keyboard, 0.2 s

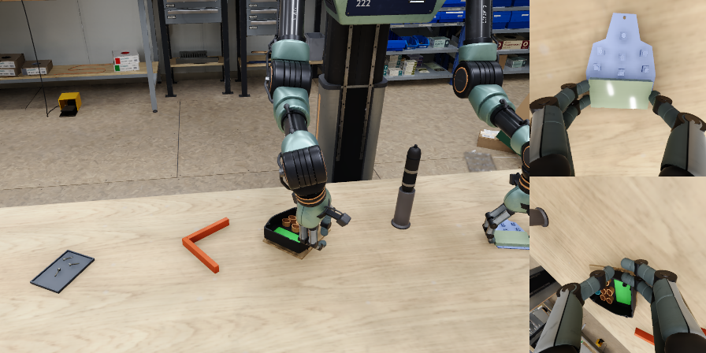R 124 636 795, 22 92 32, -57 39 -72, 9, tips 0 -13 145, 12 12 147, -12 12 146. L 592 700 875, 1 99 11, 100 0 -8, 80, tips 0 52 146, 12 -45 147, -12 -45 147. Base. Camera 720, 0 52 85, 100 0 0

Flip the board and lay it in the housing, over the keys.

R> d3 r2 l1 z4 thumb 0 -2 0 index 0 2 0 middle 0 2 0 L> r8 x15
